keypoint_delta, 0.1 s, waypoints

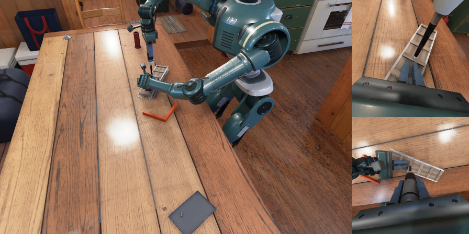R -139 605 1119, 0 100 0, -31 0 95, 30. L -149 780 1089, 1 61 79, 100 -1 0, 10. Base. Camera 822, 0 69 72, 100 0 0

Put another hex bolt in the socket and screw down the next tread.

R500502500491500530510500472 L501503500503501500494500499 B500501500
